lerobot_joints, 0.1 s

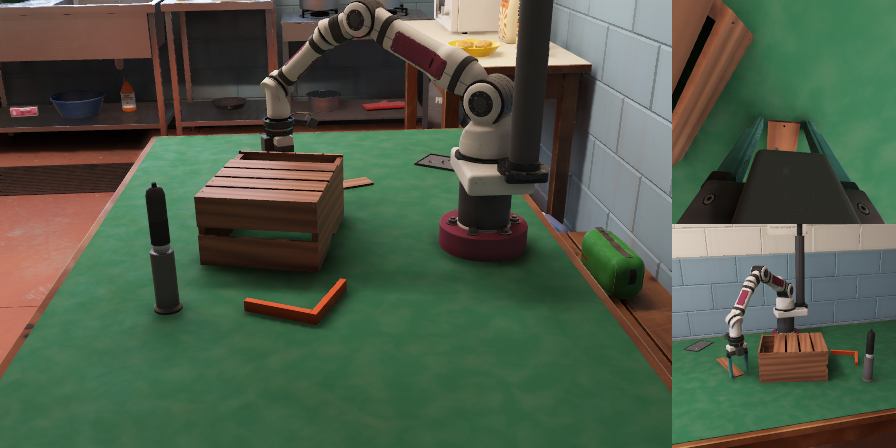R joints 37 59 72 -15 57 -73, 402 -304 774, 0 0 -100, 35 -94 0, 60. Camera 329 1348 1376, -3 -92 -39, -100 4 -2
{"j1.pos": 37.1, "j2.pos": 59.1, "j3.pos": 72.0, "j4.pos": -15.4, "j5.pos": 56.7, "j6.pos": -72.7, "grip.pos": 75}

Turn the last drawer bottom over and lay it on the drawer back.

{"j1.pos": 38.8, "j2.pos": 56.6, "j3.pos": 76.0, "j4.pos": -14.9, "j5.pos": 55.0, "j6.pos": -74.0, "grip.pos": 75}
